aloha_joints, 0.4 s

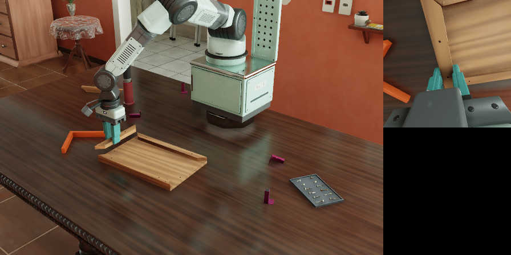R joints -14 63 -37 98 57 40 121, 489 -139 60, 0 -1 -100, -8 100 -1, 23. Camera 1365 983 815, -67 -58 -46, -65 76 0
[-0.237, 1.104, -0.650, 1.709, 0.995, 0.694, 2.106, 0.24]

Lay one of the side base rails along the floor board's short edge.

[-0.232, 1.127, -0.632, 1.695, 1.006, 0.679, 2.099, 0.00]
